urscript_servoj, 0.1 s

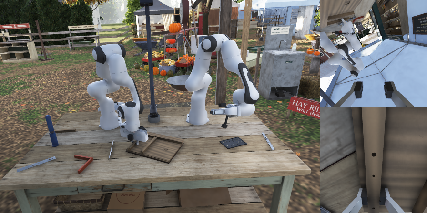R joints 38 19 -1 153 3 9 -118, 390 -123 31, 0 0 -100, 47 88 0, 18. L joints -44 11 4 148 69 104 -183, 421 394 240, 28 -95 10, 87 30 39, 37. Camera 1645 69 798, -93 -1 -38, 1 100 -5
servoj([0.6591, 0.3316, -0.0240, 2.6631, 0.0473, 0.1491, -2.0590]) # right
rq_move(198) # right
servoj([-0.7691, 0.1890, 0.0634, 2.5848, 1.2087, 1.8075, -3.1877]) # left
rq_move(137) # left

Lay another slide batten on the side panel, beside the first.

servoj([0.6565, 0.3384, -0.0216, 2.6612, 0.0482, 0.1442, -2.0603]) # right
rq_move(128) # right
servoj([-0.7428, 0.1615, 0.0827, 2.6124, 1.2342, 1.7696, -3.1899]) # left
